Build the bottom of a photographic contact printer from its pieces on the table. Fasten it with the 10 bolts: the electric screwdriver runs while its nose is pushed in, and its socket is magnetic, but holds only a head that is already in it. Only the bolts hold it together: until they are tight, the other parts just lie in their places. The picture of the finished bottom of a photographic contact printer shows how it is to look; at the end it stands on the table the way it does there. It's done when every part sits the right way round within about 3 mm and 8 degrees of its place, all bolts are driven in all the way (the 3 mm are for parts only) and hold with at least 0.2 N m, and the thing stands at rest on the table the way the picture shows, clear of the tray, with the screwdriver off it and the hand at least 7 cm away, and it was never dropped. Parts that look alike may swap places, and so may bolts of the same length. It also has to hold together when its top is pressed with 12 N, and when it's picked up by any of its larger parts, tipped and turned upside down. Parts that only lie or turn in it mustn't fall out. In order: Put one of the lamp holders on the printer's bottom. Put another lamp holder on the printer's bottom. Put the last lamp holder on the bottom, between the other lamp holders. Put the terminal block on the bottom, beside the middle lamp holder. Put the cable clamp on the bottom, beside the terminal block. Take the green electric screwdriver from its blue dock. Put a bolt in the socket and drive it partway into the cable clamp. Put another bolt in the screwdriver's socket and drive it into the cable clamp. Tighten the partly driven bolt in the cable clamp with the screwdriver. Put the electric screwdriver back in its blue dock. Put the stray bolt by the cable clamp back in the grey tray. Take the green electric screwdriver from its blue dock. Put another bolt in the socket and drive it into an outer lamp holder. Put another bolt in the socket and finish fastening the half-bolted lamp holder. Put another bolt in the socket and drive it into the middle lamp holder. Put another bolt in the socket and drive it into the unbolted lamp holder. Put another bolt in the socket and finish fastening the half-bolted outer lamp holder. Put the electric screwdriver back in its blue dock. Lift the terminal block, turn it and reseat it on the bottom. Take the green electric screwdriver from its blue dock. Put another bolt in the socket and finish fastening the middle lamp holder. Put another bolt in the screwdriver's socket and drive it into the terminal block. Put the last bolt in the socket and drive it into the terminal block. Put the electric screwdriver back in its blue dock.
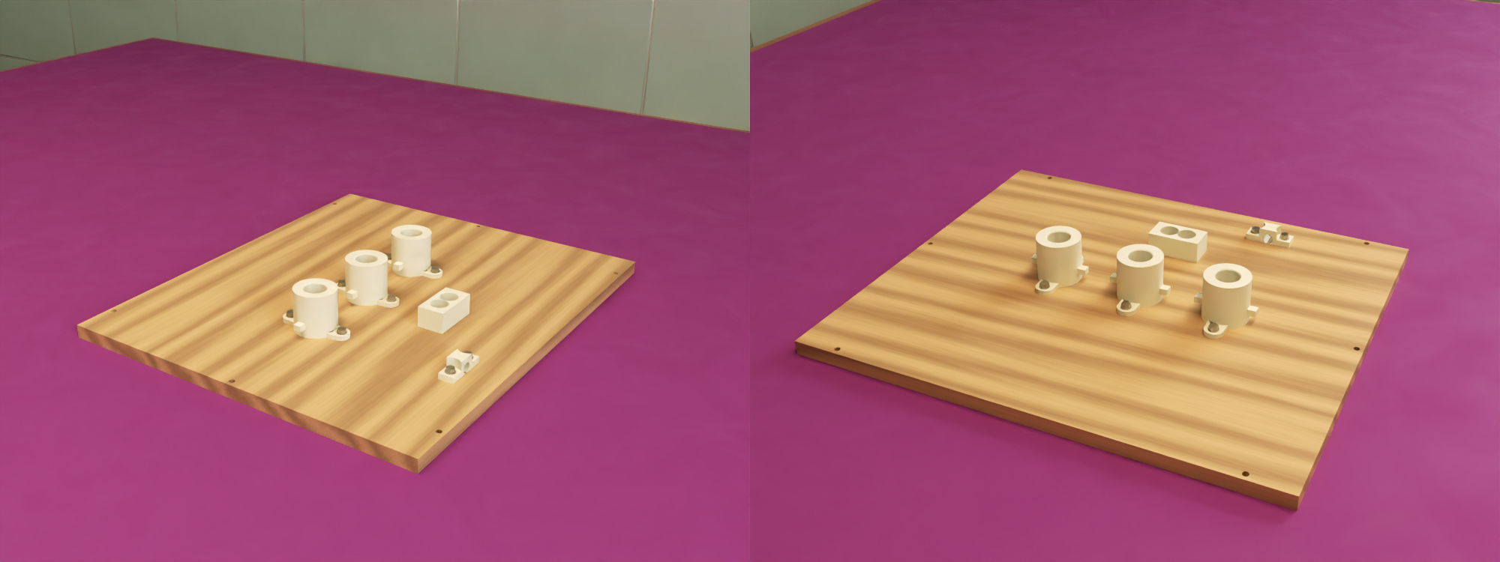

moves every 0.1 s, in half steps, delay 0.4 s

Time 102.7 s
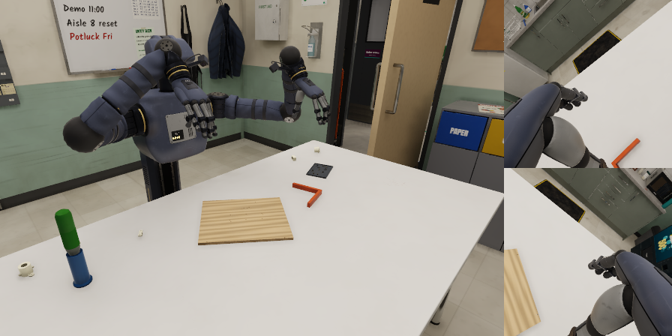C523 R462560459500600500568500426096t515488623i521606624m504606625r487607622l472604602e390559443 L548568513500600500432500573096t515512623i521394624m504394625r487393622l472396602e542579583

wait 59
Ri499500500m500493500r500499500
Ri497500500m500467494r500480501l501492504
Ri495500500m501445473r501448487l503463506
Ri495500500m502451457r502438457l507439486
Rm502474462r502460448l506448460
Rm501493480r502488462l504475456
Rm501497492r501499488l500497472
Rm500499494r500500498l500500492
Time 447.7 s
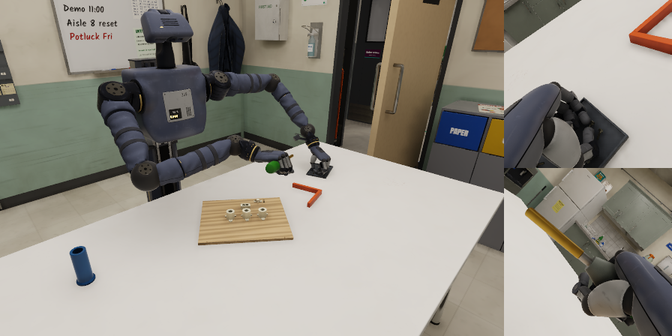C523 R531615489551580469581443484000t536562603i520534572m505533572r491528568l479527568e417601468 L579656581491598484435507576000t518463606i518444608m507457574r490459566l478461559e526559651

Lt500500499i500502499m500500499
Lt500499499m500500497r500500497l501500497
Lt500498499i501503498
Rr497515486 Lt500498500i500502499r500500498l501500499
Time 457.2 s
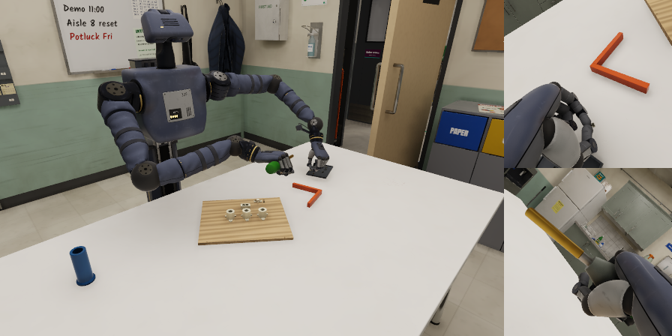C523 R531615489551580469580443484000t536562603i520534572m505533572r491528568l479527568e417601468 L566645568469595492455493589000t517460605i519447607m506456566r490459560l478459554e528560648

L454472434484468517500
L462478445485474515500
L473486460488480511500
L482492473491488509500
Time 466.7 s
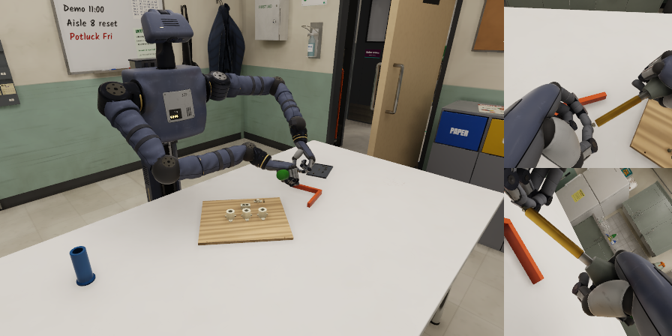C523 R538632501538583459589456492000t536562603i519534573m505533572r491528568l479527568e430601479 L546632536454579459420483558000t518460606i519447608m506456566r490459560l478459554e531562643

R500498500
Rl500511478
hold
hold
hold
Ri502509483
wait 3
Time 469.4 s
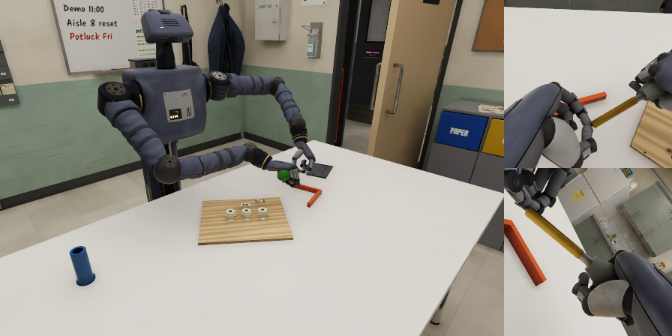C523 R539633502538583459589456492000t536562603i520534572m505533572r491528568l479527568e430601480 L546632536454579459420483557000t517459606i519447608m506456566r490459560l478459554e531562643

L506504515t501497498
L504504512t501499499i501503498
hold
Rl500511478 L501498502t500499500
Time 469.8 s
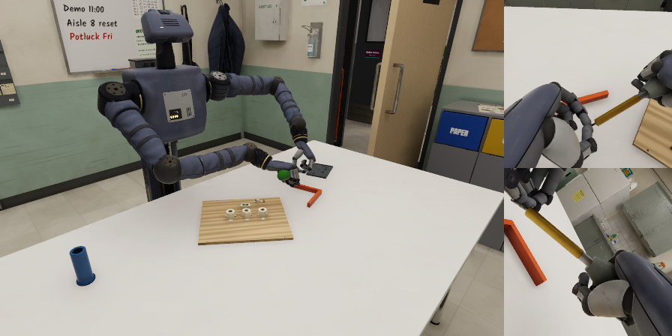C523 R539633502538583459589456492000t536562603i520534572m505533572r491528568l479527568e430601480 L547633538454579459420483557000t517459606i519447608m506456566r490459560l478459554e531561644

hold
hold
hold
hold
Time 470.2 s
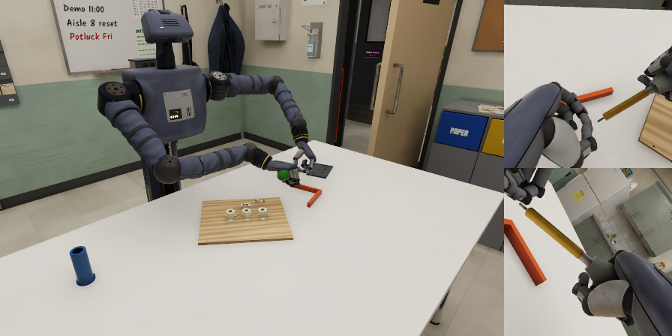C523 R539633502538583459589456492000t536562603i520534572m505533572r491528568l479527568e430601480 L548634540454579459420483557000t518458605i519448607m506456566r490459560l478459554e530561646

hold
hold
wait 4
Ri501509484
hold
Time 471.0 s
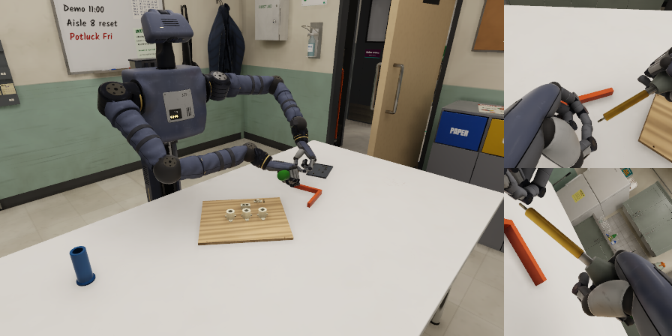C523 R539633502538583459589456492000t536562603i520534572m505533572r491528568l479527568e430601480 L548633540454579459420483557000t518458605i520448608m506456566r490459560l478459554e530561646

Rr497516486
hold
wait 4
Rr498516486
hold
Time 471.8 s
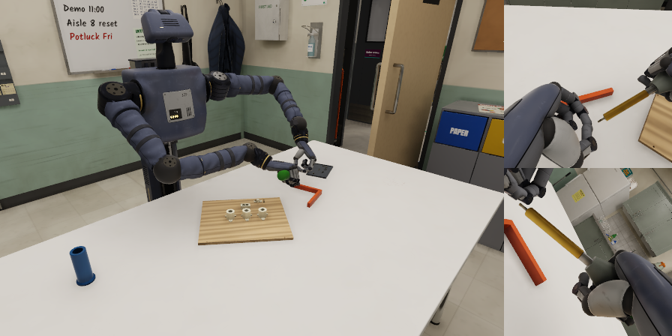C523 R539633502538583459589456492000t536562603i519534573m505533572r491528568l479527568e430601480 L548633540454579459420483557000t518458605i520448608m506456566r490459560l478459554e530561646

hold
hold
hold
hold
Rr498516486
hold
Ri502509483l499511478
hold
hold
hold
hold
Rl500511478
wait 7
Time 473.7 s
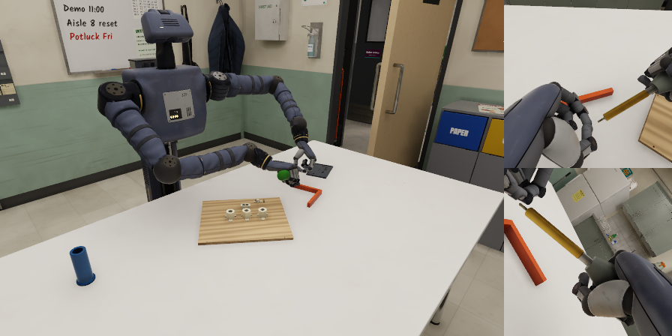C523 R539633502538583459589456492000t536562603i520534572m505533572r491528568l479527568e430601480 L548633540454579459420483557000t518458605i520448608m506456566r490459560l478459554e530561646

Rr498516486
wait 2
R496492497498500501500 L498502501499500498500t500499500i500502499m500500501
R493486490495498503500 L498506501t500501501i499500500m500500504r500500502l500500502
R484470481487496505500 L488510499502504495500t500506501i499494500m500500503r500502504
R476452476477494508500e497464463 L478516491502508490500t500503501i500498500m500502505l501502504
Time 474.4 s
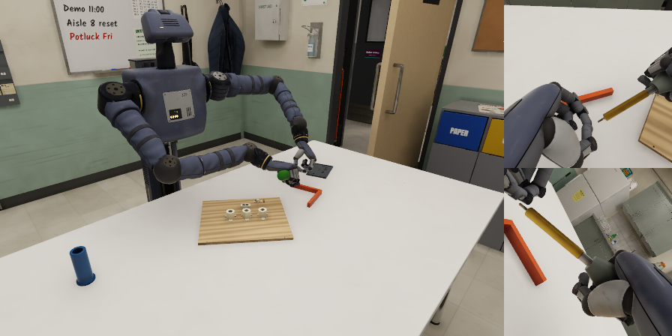C523 R539633502538583459589456492000t536562603i520534572m505533572r491528568l479527568e430601480 L548633540454579459420483557000t518458605i520448608m506456566r490459560l478459554e530561646

R467432476463490510500 L462526479502514483500t500507500i499494500m500501504r500501503
R462416479450486512500 L449534468504520478500r500500502l500501503e516518469
R460414489443484516500 L444532461503520476500t500504500m500499502
R462420497441482517500 L445526463503518476500r500499501
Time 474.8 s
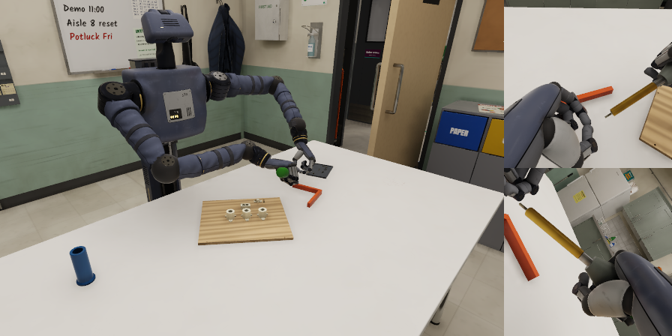C523 R537629499537581454590457497000t536562603i520534572m505533572r491528568l479527568e430599477 L547635540456581461421485559000t518461606i519444608m506456570r490460563l478460556e530561645

R463444506439482516500e512440476 L454522472504514482500
R462468513437484517500 L469514480502510487500
R460496518439484516500 L483508489501506493500
R462514522441484517500
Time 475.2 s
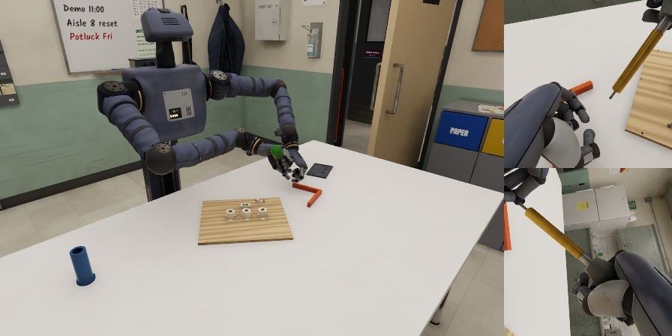C523 R529612495536563431593469521000t536562603i520534572m505533572r491528568l479527568e430587469 L537642534464588468428496569003t518466606i518440608m506457574r490460565l478461559e533565640

R465528523447486514500r498516487e514484506
R468534521456488511500l499511478 Le503494496
R477536516471492508500
R485536510485496506500
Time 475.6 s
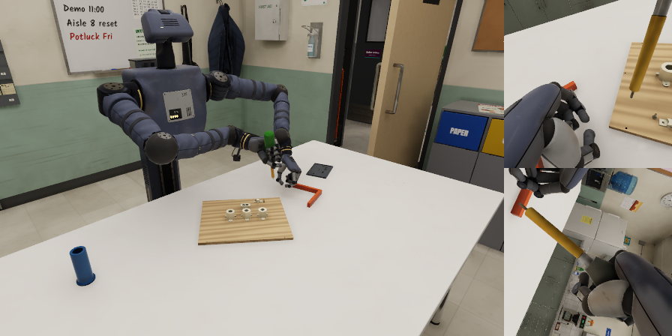C523 R521606497541531414591494542000t536562603i520534572m505533572r491528568l479527568e432578465 L532645530469591471432500573003t518466606i518440608m506457574r490460566l478461560e534570636

R492532506495498503500
R495524503499498503500
R496518502
R497512499r498516486
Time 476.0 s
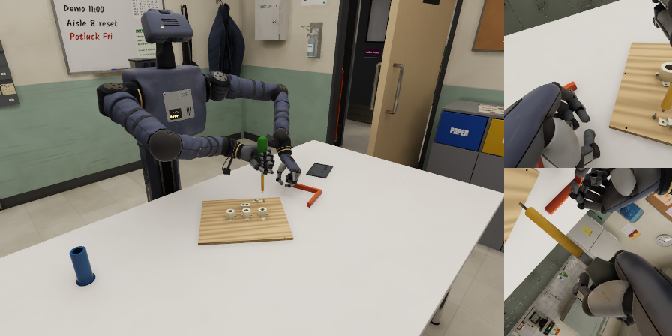C523 R516612501547508412587514548000t536562603i520534572m505533572r491528569l479527568e434576467 L532645530470591471432500573003t518466606i518440608m506457574r490460566l478461560e534569636

hold
R500500500
hold
hold
